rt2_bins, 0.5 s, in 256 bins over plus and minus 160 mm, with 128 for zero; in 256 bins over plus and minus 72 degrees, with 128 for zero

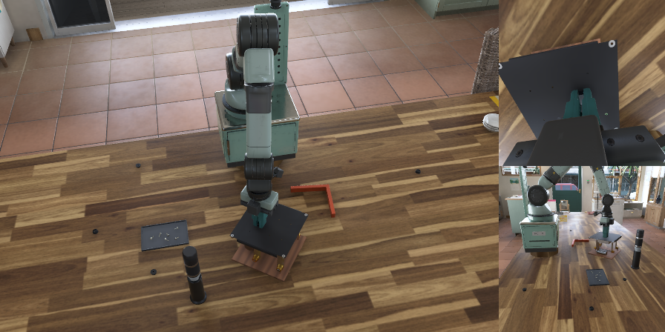R 411 -69 132, 0 0 -100, -60 -80 0, 8. Camera 1272 -223 1213, -71 11 -70, 18 98 -3

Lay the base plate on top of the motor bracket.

0 128 128 122 128 128 128 254
